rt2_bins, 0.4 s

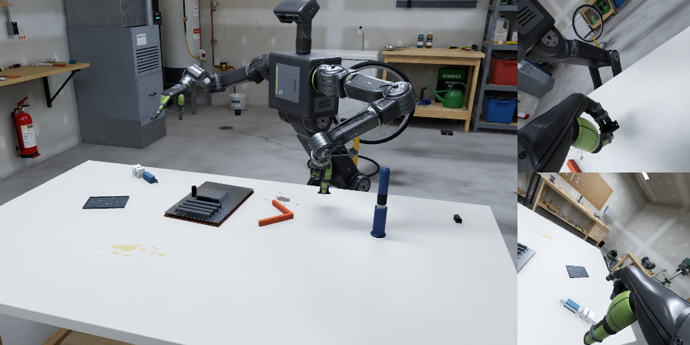R 520 -238 1018, 33 9 -94, 91 24 34, 72, tips 15 -12 123, 15 106 123, 6 43 75, -10 40 66, -21 39 59. L 215 387 842, -1 -1 -100, 69 72 -1, 12, tips 15 -32 124, 24 -59 125, 7 -58 126, -10 -43 56, -22 -42 51. Base. Camera 1229 1495 1476, -52 -78 -36, -83 55 0

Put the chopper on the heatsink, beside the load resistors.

0 128 128 128 128 128 128 63 128 128 128 128 128 128 128 128 128 128 128 128 128 128 128 178 85 133 129 127 177 255 128 128 128 128 128 128 128 128 128 128 128 128 128 128 128 128 128 128
